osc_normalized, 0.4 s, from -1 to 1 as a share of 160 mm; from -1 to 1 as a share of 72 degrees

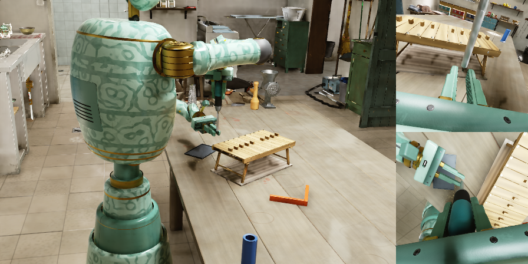R 449 -32 1037, 1 0 -100, 55 -84 1, 31. L 452 -21 867, -17 -97 -17, -98 18 1, 15. Base. Camera -816 -1275 1507, 64 69 -34, 74 -67 2

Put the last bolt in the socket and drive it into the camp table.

[-0.003, 0.003, 0.055, 0.000, 0.000, 0.000, 1.00, -0.002, -0.001, -0.002, 0.000, 0.000, 0.000, 0.72, 0.000, 0.000, 0.000]
